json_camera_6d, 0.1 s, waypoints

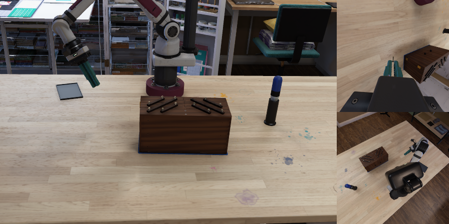R -276 -108 1556, 47 85 23, 86 -37 -36, 6. Camera 808, 4 -88 -48
{"arm": {"position": [-0.276, -0.108, 1.556], "rotation": [0.219, -0.368, 0.904, 0.857, -0.370, -0.359], "gripper": 0.006}}

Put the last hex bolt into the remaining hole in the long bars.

{"arm": {"position": [-0.252, -0.109, 1.534], "rotation": [0.132, -0.310, 0.941, 0.844, -0.463, -0.271], "gripper": 0.000}}
